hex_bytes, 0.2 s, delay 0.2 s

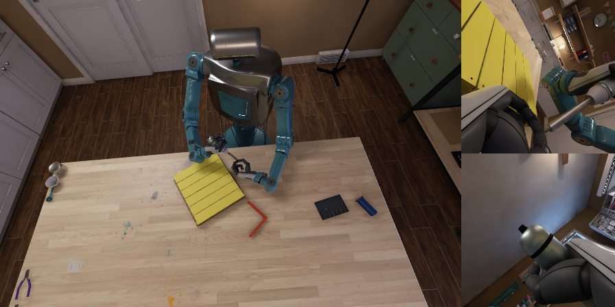R -78 889 557, 66 -39 64, 46 -48 -75, 0, tips 35 63 103, 20 37 69, 6 36 68. L -24 1051 497, -37 -18 91, 90 -31 30, 0, tips 19 -41 106, 20 -53 107, 6 -45 63. Base. Camera 1157, -5 89 45, 100 6 0

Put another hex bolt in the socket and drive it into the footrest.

800800800800800800FFF80080080080280481180080080080080B7FA80B76C795FFF800800800800800800800800800800800800
